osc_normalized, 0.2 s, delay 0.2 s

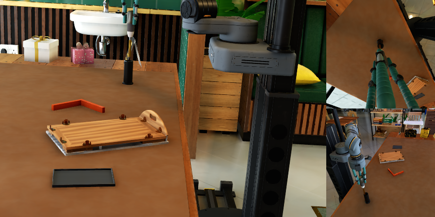R 473 -339 273, 2 -3 -100, -99 -10 -2, 37. Base. Camera 314 1855 528, 0 -96 -28, -100 -2 6

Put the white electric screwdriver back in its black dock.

[-0.005, 0.010, -0.188, 0.000, 0.000, 0.000, 0.69, 0.000, 0.000, 0.000]
